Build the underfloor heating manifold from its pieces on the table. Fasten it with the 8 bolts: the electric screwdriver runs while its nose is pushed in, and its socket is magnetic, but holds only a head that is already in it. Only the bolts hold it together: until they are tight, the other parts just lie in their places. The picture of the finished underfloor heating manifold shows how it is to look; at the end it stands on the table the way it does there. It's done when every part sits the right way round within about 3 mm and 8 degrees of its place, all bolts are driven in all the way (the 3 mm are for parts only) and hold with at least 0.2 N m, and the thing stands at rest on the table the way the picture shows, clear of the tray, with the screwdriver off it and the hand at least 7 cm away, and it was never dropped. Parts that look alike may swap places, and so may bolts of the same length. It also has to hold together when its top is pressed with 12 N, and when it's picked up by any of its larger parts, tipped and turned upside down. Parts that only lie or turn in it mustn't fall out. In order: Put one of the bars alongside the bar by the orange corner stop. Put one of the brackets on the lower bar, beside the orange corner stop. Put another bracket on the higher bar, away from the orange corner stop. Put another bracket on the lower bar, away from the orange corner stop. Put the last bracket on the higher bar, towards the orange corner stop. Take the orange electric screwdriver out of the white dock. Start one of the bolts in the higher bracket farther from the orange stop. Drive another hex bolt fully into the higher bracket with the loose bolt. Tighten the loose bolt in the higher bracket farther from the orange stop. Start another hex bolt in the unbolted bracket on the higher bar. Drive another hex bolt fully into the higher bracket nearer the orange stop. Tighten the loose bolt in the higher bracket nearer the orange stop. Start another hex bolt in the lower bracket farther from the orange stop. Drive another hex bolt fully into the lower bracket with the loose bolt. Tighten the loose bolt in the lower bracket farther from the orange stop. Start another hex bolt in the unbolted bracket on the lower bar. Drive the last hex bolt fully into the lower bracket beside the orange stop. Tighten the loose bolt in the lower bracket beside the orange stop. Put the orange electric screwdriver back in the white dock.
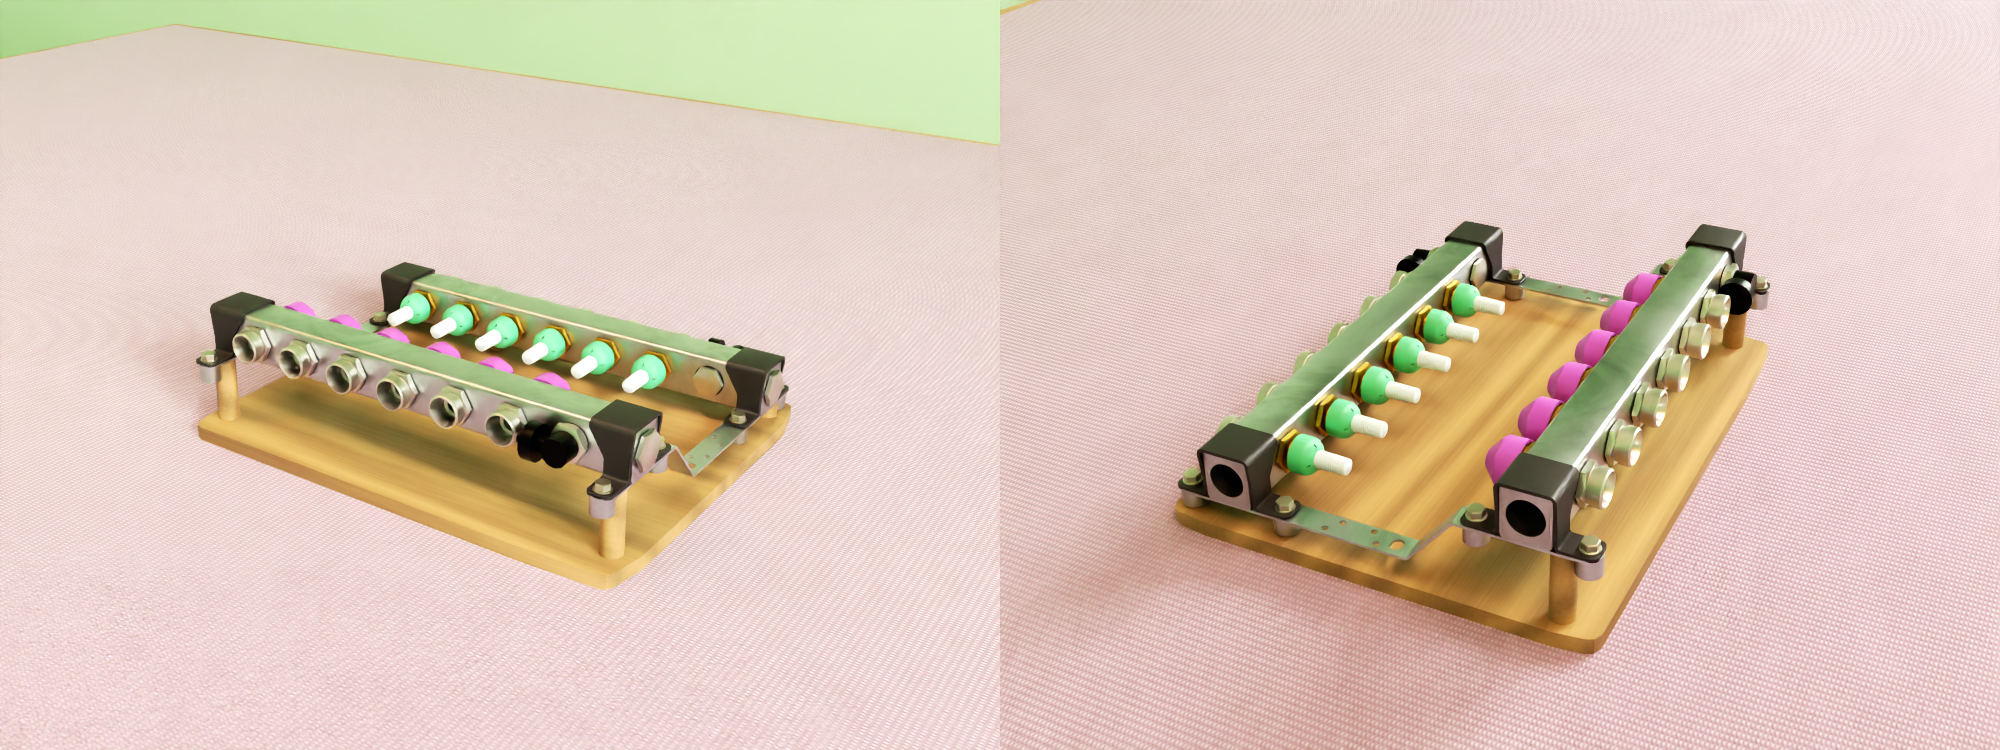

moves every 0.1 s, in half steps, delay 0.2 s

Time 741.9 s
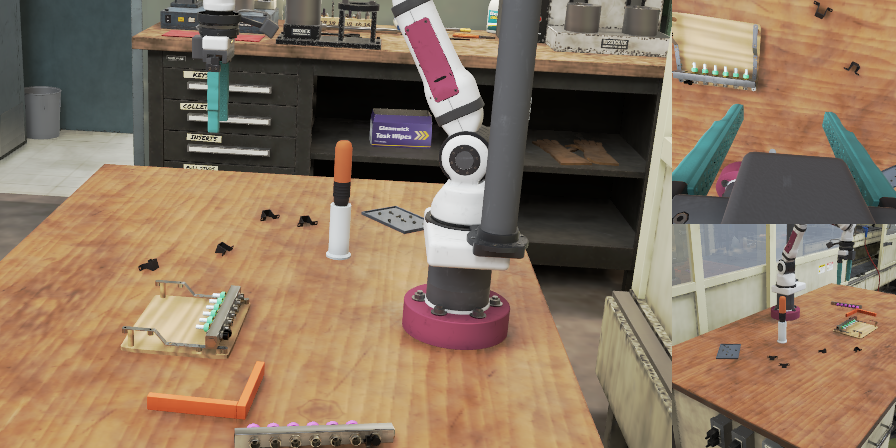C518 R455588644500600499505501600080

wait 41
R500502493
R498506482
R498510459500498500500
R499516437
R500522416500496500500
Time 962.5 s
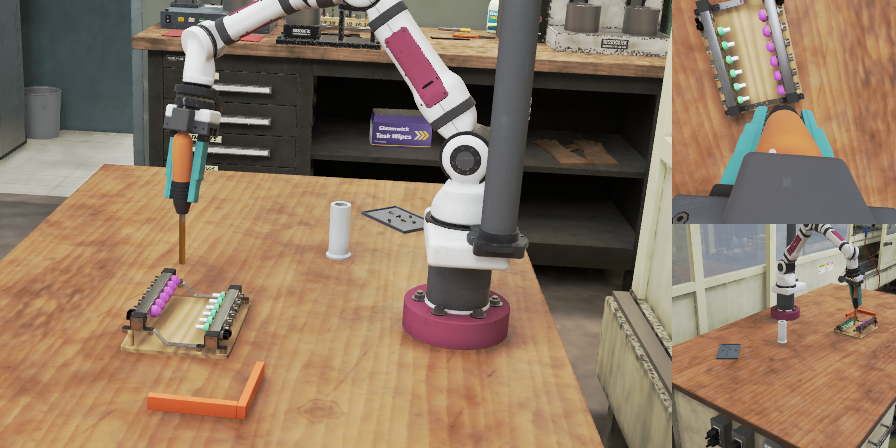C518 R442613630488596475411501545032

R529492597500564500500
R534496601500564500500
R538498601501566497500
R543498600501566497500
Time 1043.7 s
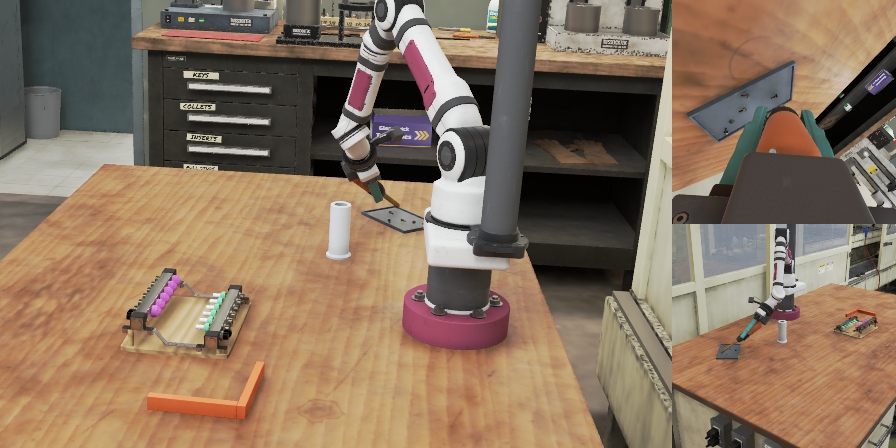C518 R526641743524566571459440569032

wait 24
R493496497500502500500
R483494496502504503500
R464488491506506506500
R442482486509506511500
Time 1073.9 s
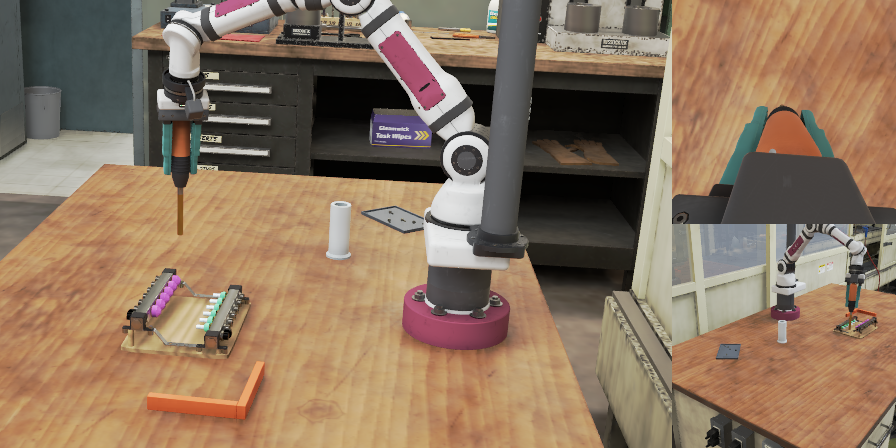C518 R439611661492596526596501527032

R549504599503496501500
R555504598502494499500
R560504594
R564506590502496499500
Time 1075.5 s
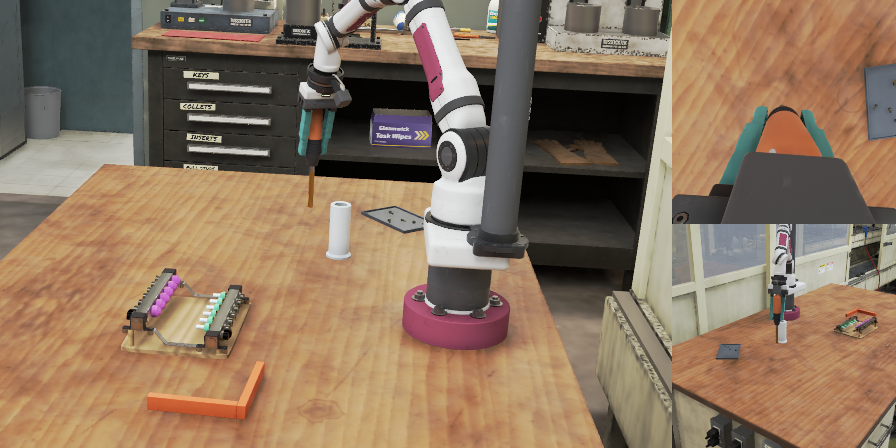C518 R497618728488596525592501539032

R602516543502496499500
R603516538499496498500
R604516532499496498500
R604516528502496499500
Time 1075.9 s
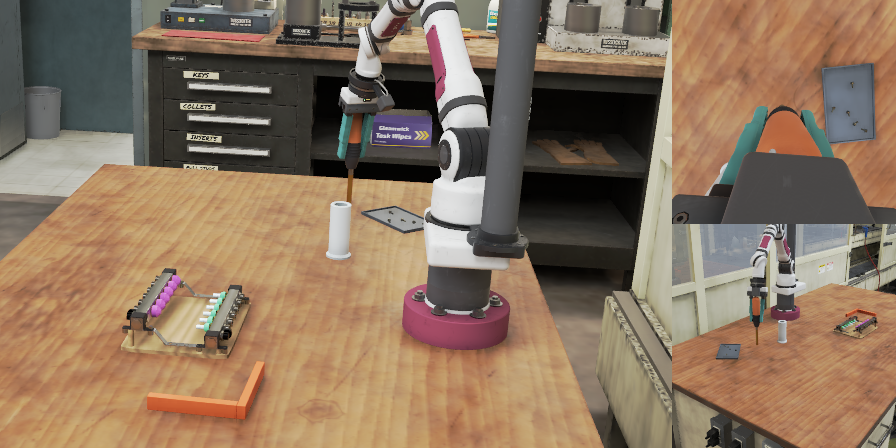C518 R517622737487596525591502542032

R598516522502496499500
R588514517
R568510512501498497500
R549506507
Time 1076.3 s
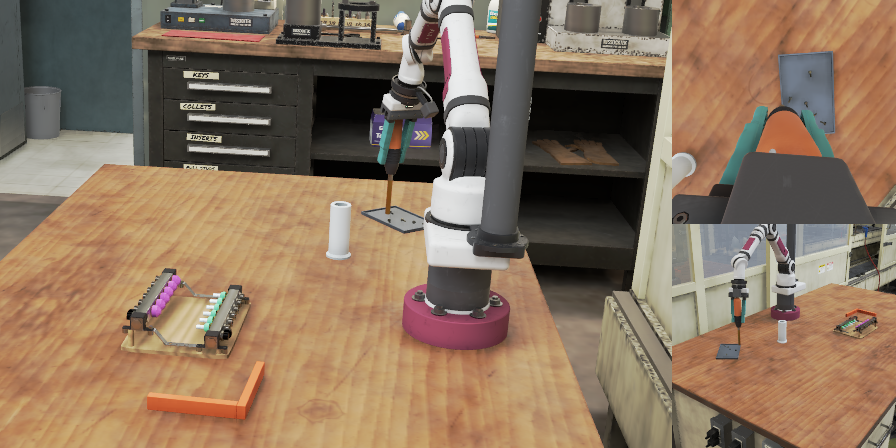C518 R537625742486596525589502545032

R528502504
R512500500500500500500
hold
hold
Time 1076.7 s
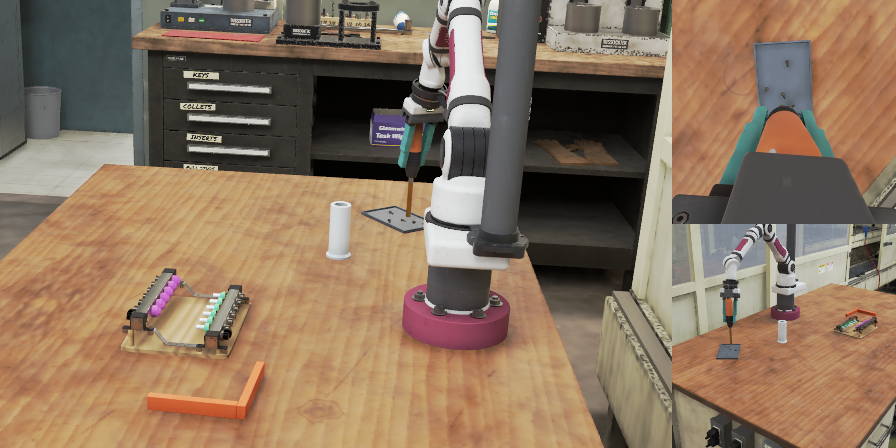C518 R544626743487596525589501545032

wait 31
R503494501500506500500
R504490502500512500500
R507484503500524500500
R508482505500538500500
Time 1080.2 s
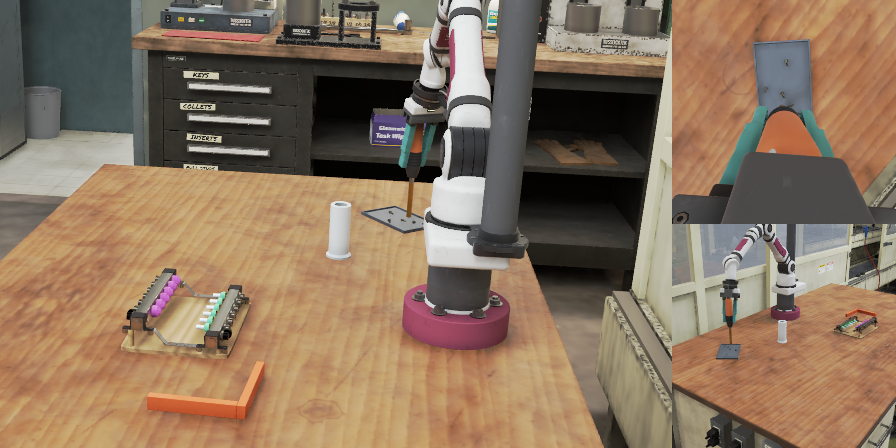C518 R544626743487596525590501543032

R510484505500550500500
R513490506500556500500
R515496505500560500500
R515504505500560500500
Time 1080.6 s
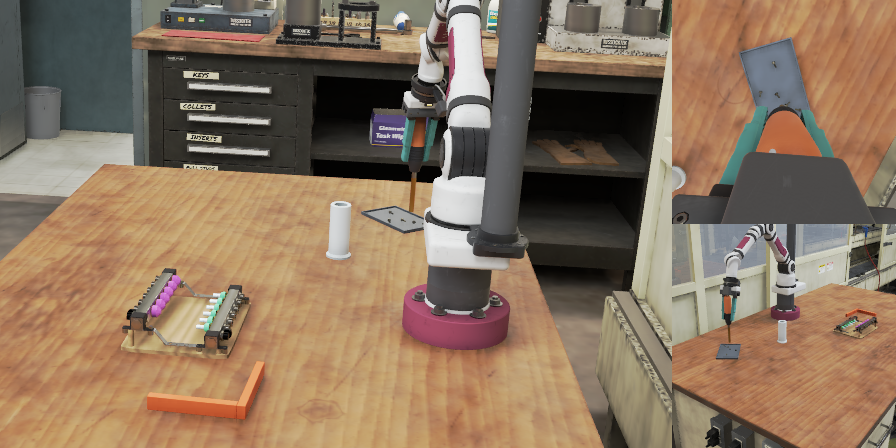C518 R546623744495596528599501515032

R512510504500554500500
R508514502500548500500
R506512501502536499500
R506508501502524499500
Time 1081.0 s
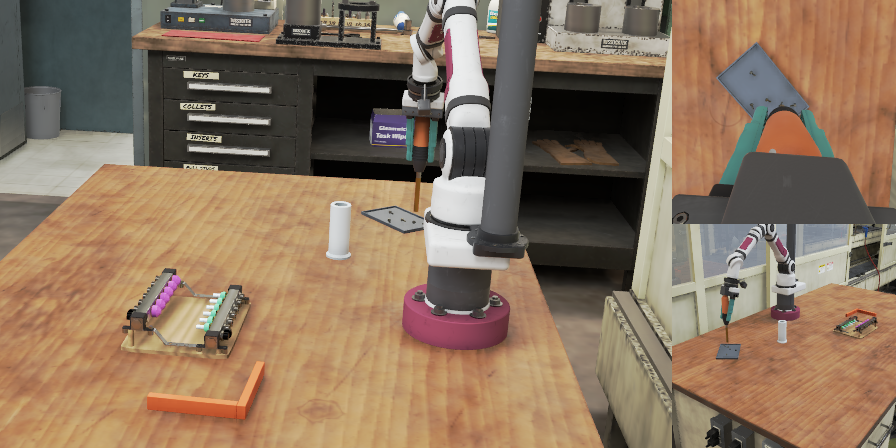C518 R549624745506596527597501475032

R503504501500512500500
hold
R500498500
hold
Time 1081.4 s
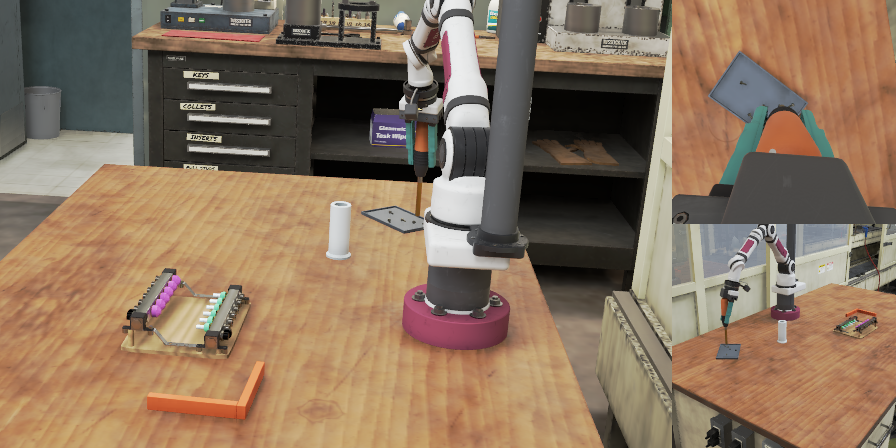C518 R550626745510596526592501461032

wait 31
R497500499
R494504499
R494508499
R493512500
R494512499
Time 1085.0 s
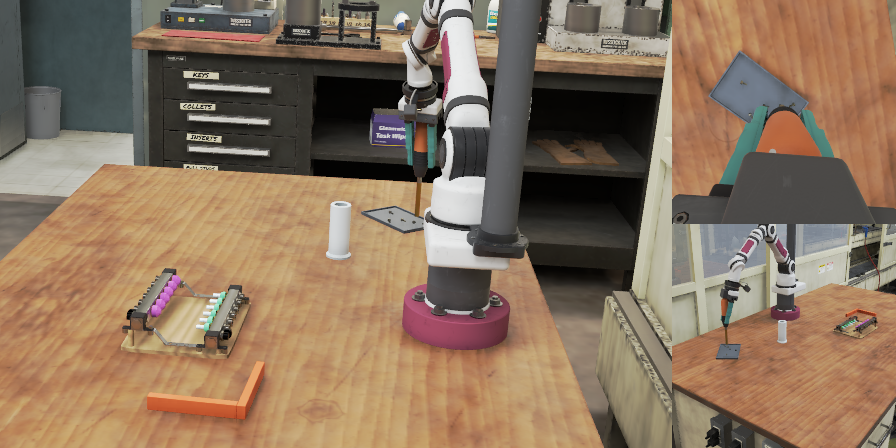C518 R550627745510596526592501461032

R496510500
R498506504500496500500
R496502509500490500500
R493502516501480502500
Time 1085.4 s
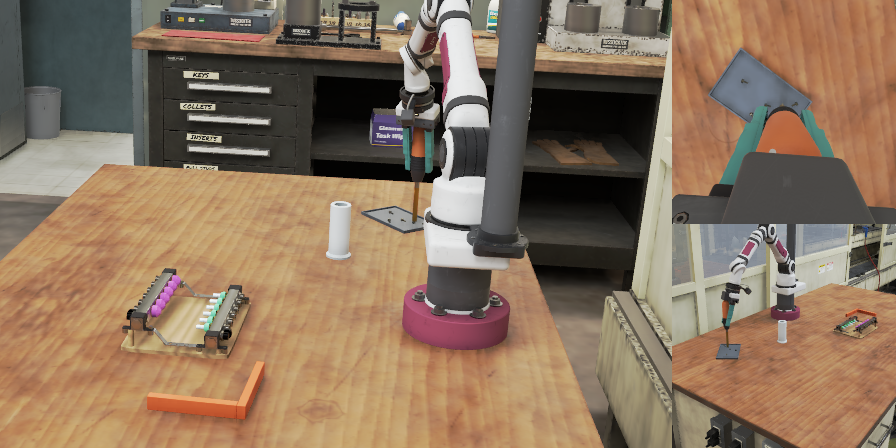C518 R549629745511596526592500461032

R492502526501472502500
R489502532500466500500
R487502536500464500500
R487500536503462501500
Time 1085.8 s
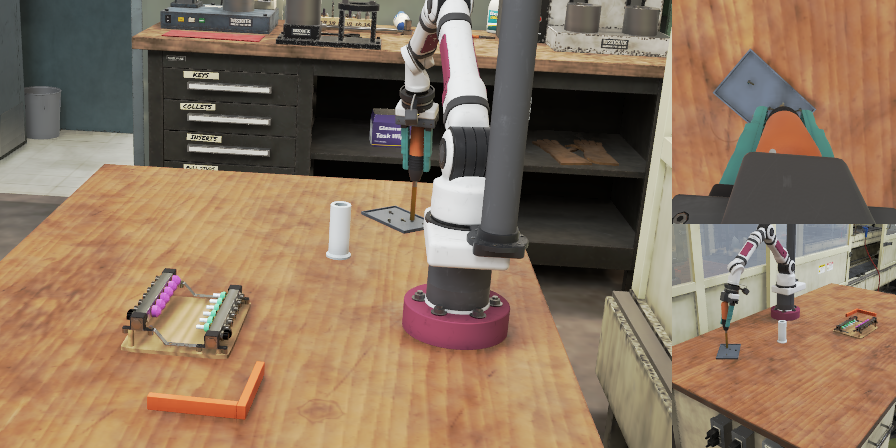C518 R547629749506596527597501476032

R486500534503462501500
R488500533503462501500
R488502533501462502500
R487502532501462502500
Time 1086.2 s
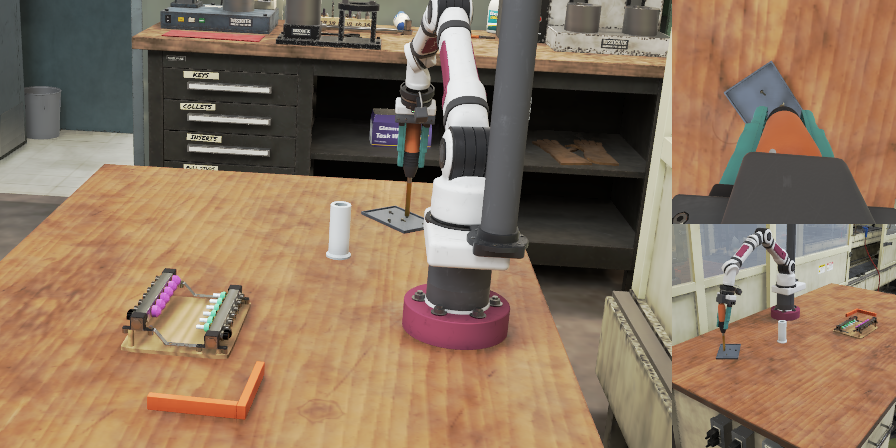C518 R544629756499596528600501502032

R487502532502464499500
R487502532502466499500
R487502532503466501500
R490502525501474502500
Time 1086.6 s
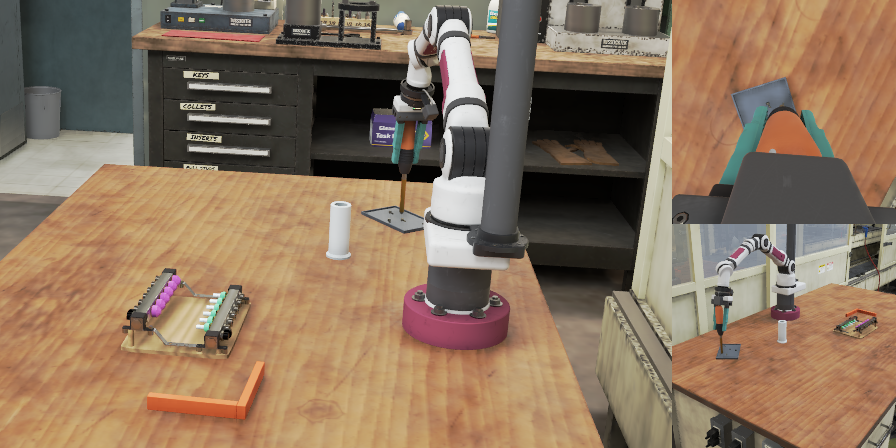C518 R541629763492596526596501529032

R494502518501482502500
hold
hold
hold
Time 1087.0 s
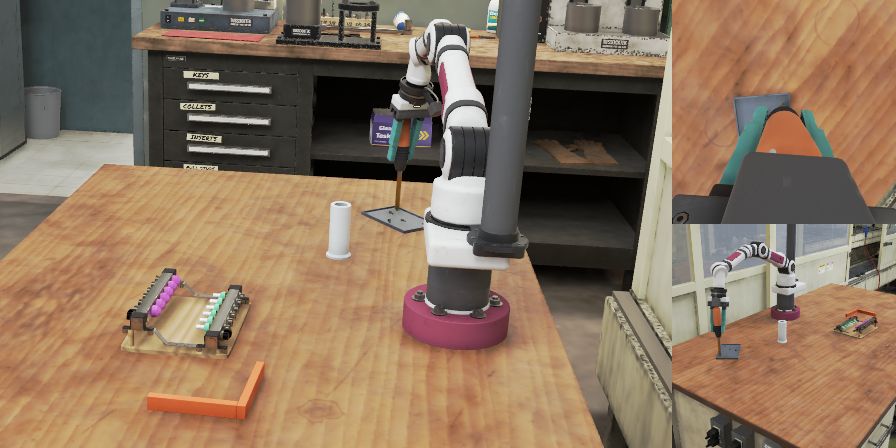C518 R539629767486596525589501545032

hold
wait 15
R499502503
R500502504
R501500509
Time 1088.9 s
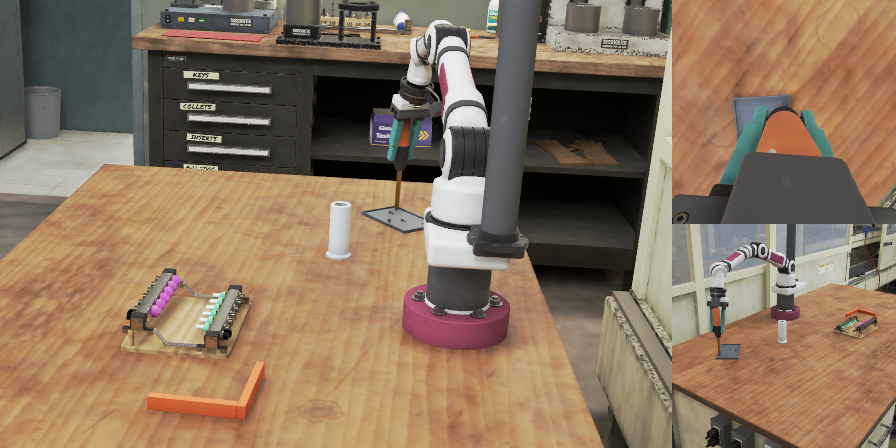C518 R539629767486596525590501545032

R502500511502500499500
R503502512
R503502512500502500500
R503500512500510500500
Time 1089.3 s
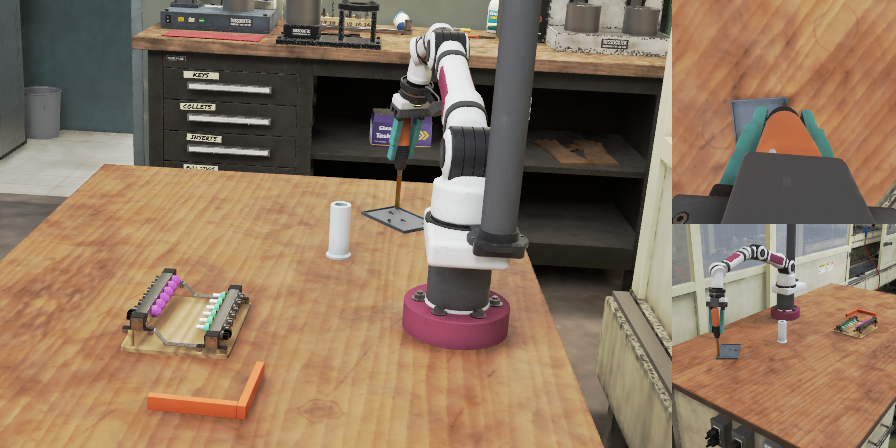C518 R540629769487596524589501545032

R504500510502520499500
R504500510504528500500
R502500508504532500500
R504496507503526498500
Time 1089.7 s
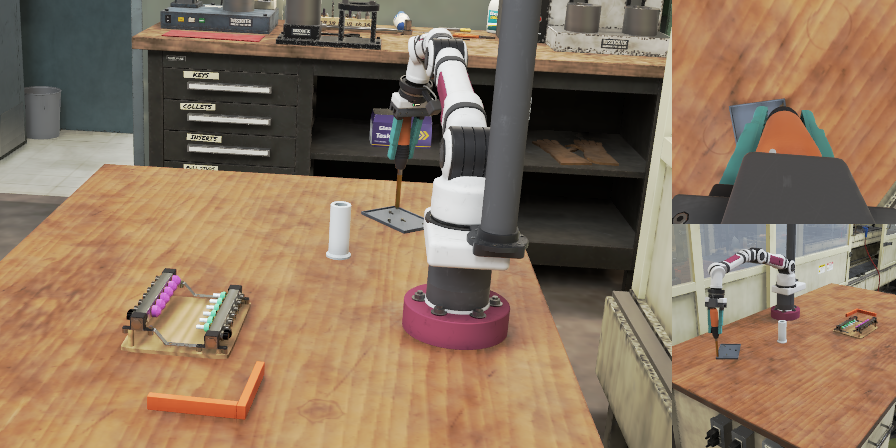C518 R540629770489596525594502534032

R503494505503514498500
R498490501501510502500
R491486496498512508500
R482488490495524519500
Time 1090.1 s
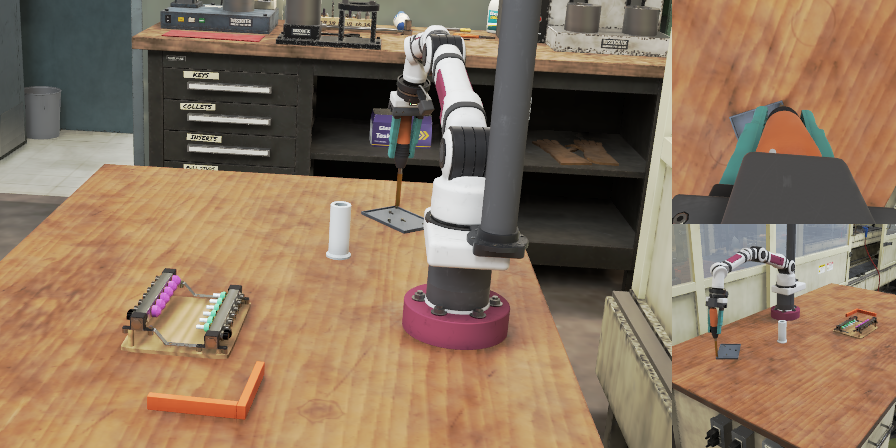C518 R540628771492596527598502521032

R476494484493536530500
R471498480488544538500
R469498477485546540500
R470496478484548538500
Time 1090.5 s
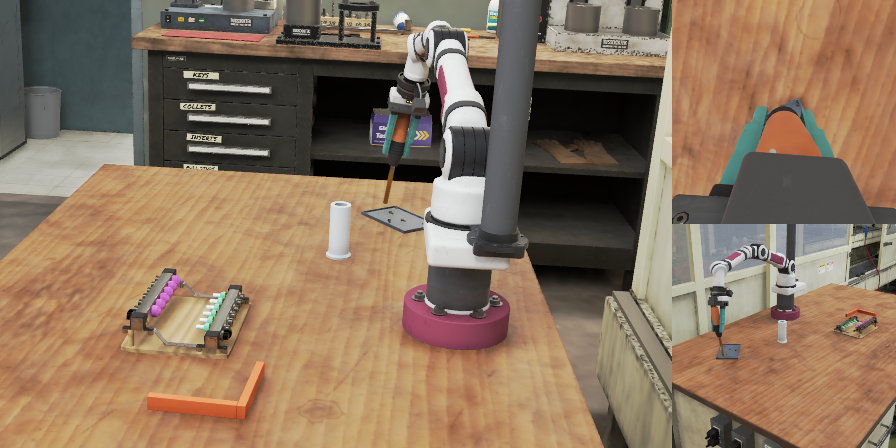C518 R536627768480595525598521498032

R471496480484550538500
R474494481481552538500
R477494481479550539500
R478494483478550537500
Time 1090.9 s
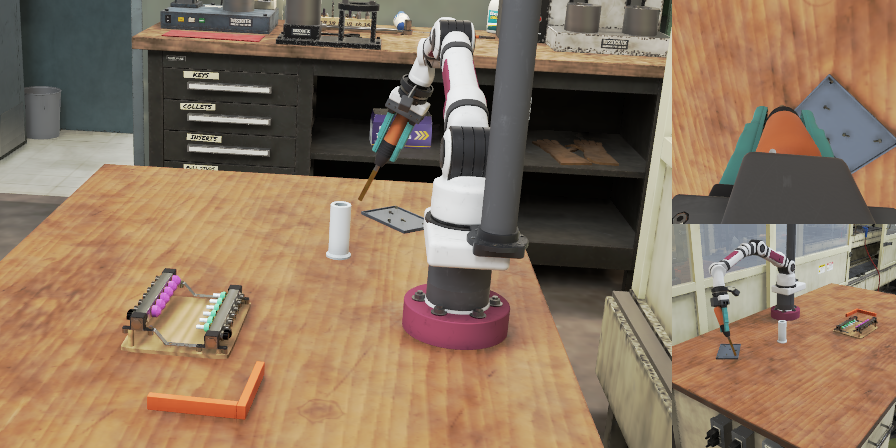C518 R530627764464590524581543461032

R479494485477550535500
R483492487476550533500
R487492487476550533500
R491494489476550533500
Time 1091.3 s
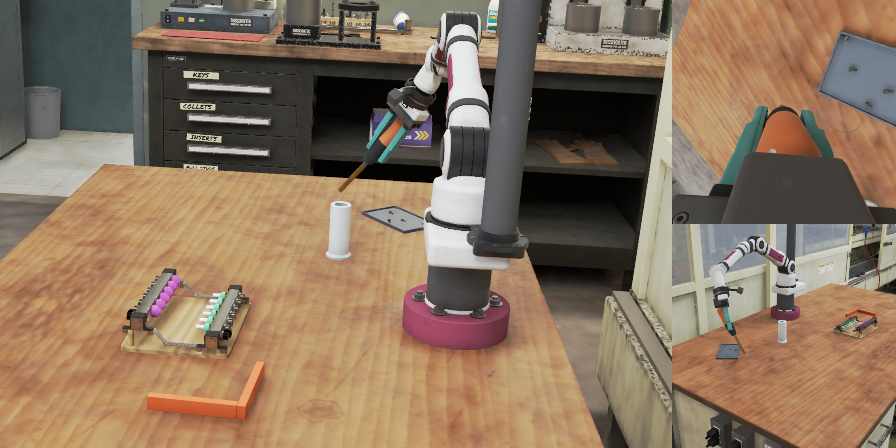C518 R525626761451583526549551429032

R492494491476548533500
R495494491473548533500
R500494493472548531500
R502496492472548531500
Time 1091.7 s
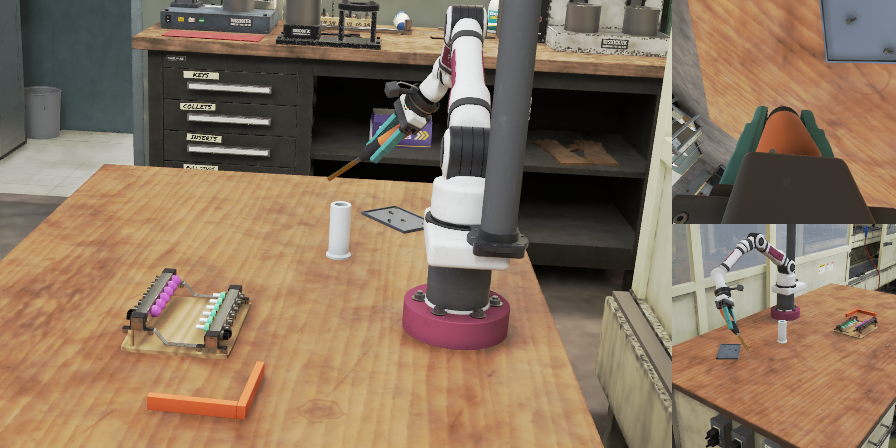C518 R524625759442575531508544410032

R503496493472550531500
R507496493470550532500
R510496494469548530500
R513498494471548529500
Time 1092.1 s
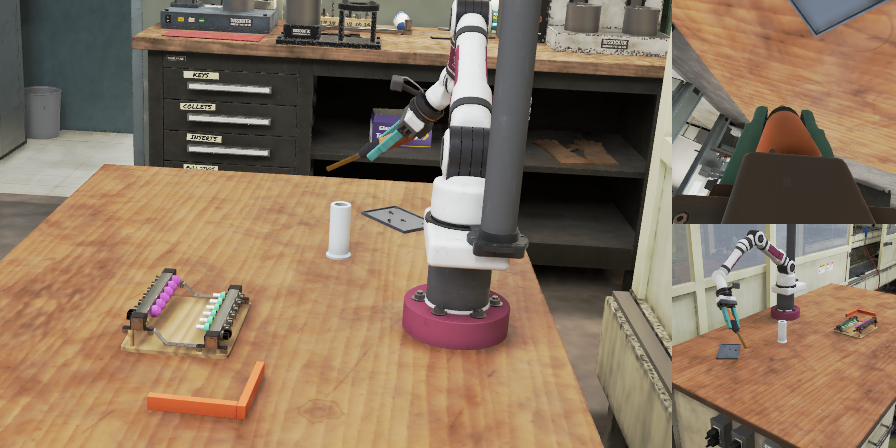C518 R524624757438568538467522408032

R515500493471548529500
R516502492469548530500
R518502491469548530500
R521504492471548529500
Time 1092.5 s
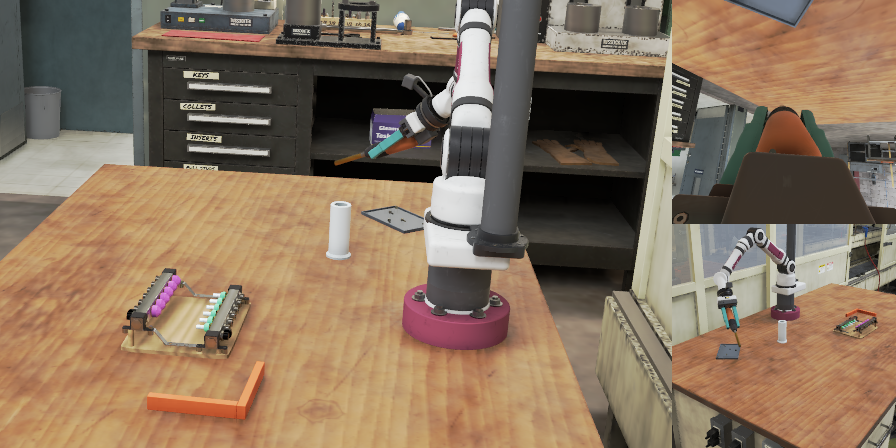C518 R527624756438564546435492424032

R524508490471548529500
R525512487469548530500
R527514486469548530500
R528516485468548529500
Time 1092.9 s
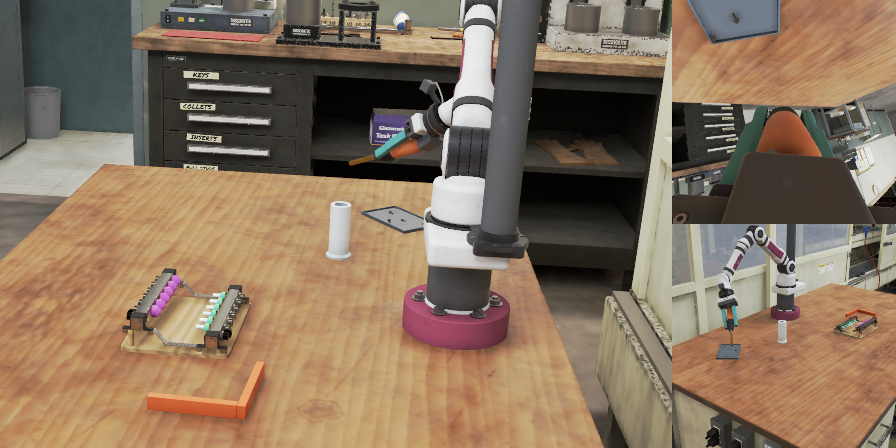C518 R532626754442561554419463455032

R529518482468550529500
R531520478471550529500
R533520477471550529500
R532522476470548528500
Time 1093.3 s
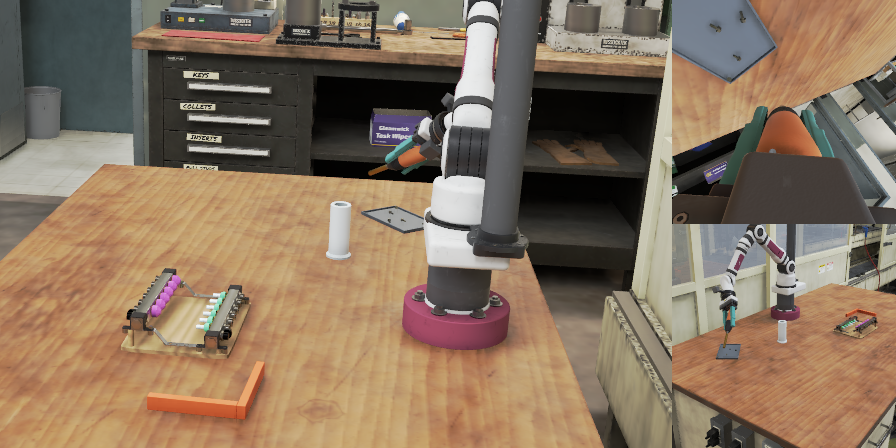C518 R538630750449562560421440495032

R531524474472544527500
R524520478479534520500
R516512483487524513500
R508504490491512505500
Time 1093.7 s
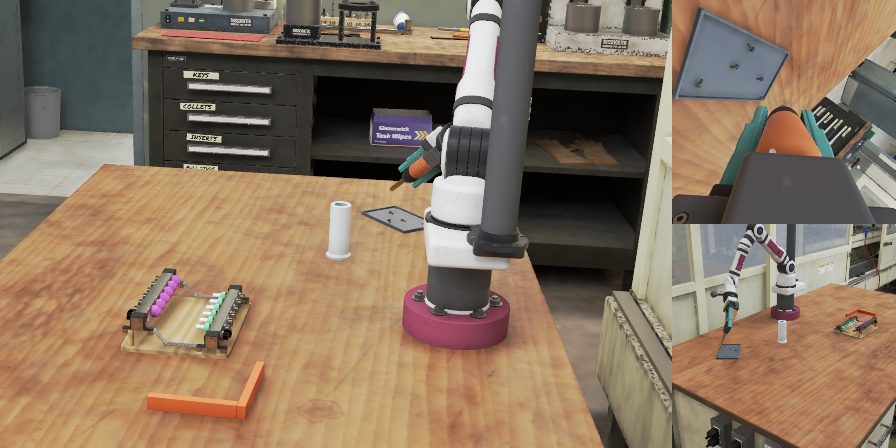C518 R545635745457565563437428530032

hold
hold
hold
hold
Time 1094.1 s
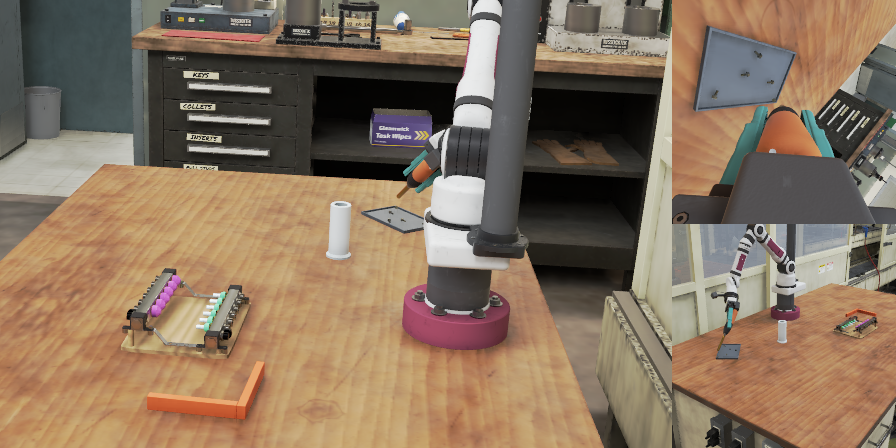C518 R546635744458566563440428536032

hold
hold
R500500500501500502500
hold
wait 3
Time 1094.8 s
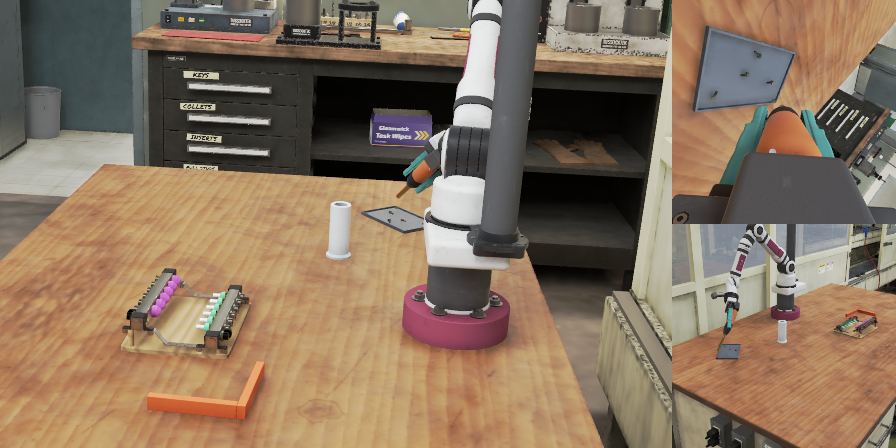C518 R545635744458565563441428536032

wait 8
R502502499502502499500
R502508499503502501500
R501518497506500501500
R502524496508498502500
R501526494508500502500
R501524494508500502500
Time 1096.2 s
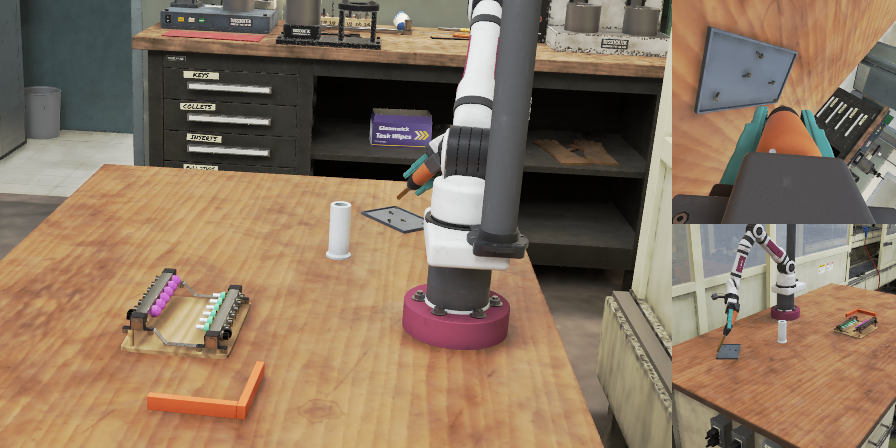C518 R546638744458563565441426534032

R500522496508500502500
R501520497508500502500
R502516499508500502500
R502512499508500502500
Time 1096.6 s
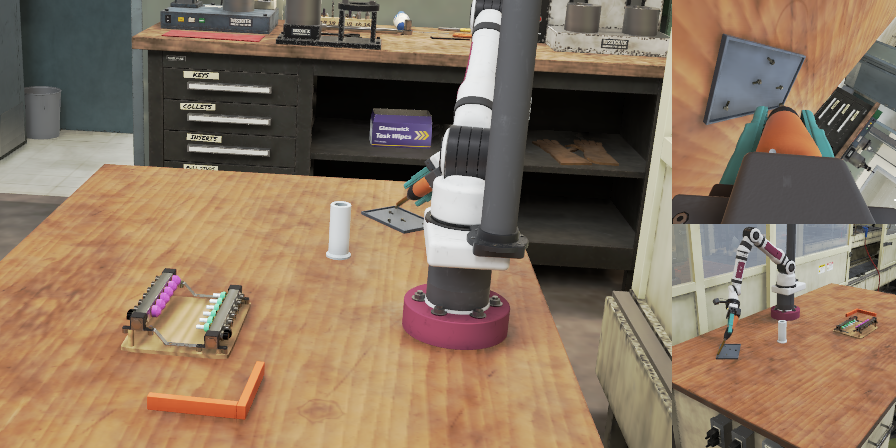C518 R546643743457558569442424529032

R499508503
R499506503503500498500
R499506503504496491500
R500504504505492478500
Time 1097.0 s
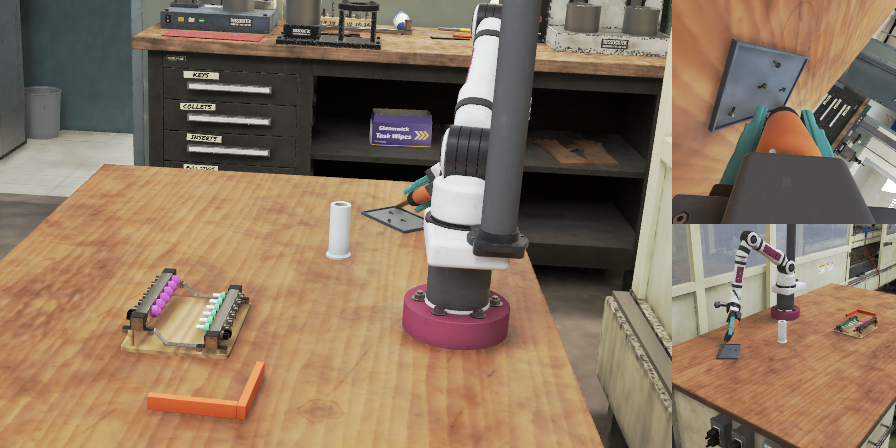C518 R546645744456554572443421525032

R500502504509484461500
R502502503513476448500
R504502502514472442500
R504502502515472439500
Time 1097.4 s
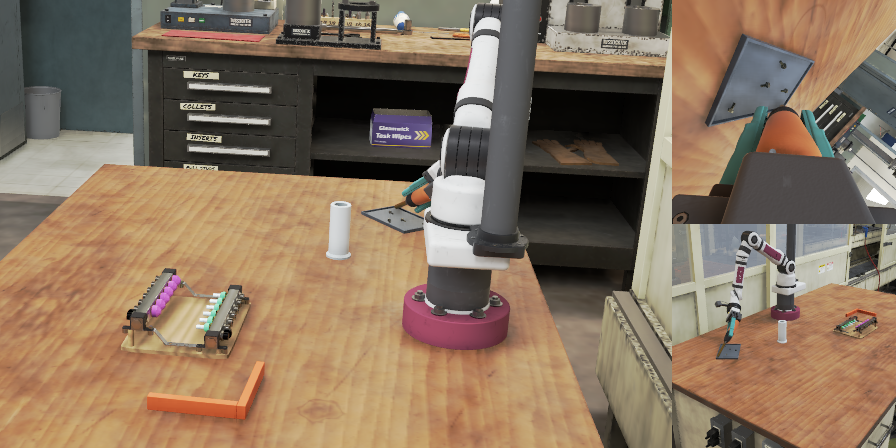C518 R546646744460558571428432514032

R502502503516472438500
R502502503515472439500
R502500503514472442500
R502502503512476450500
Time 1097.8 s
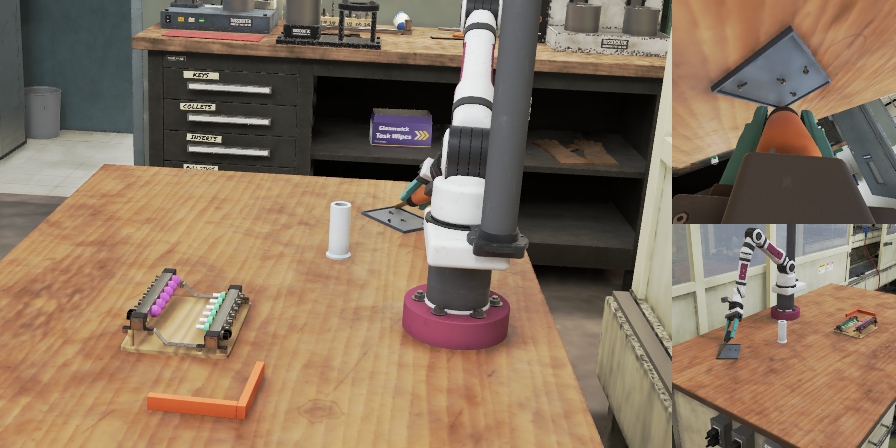C518 R547646744472565571405469491032

R503500501507484465500
hold
R500500500496506509500
R500500500492516529500
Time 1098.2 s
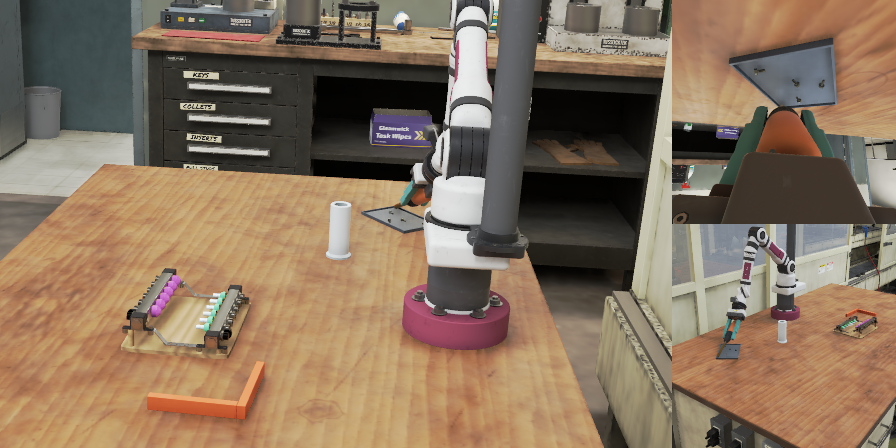C518 R547646744481566572403499475032

R498500501488524545500
R498500501484528554500
R498498501483530560500
R498498501483530560500
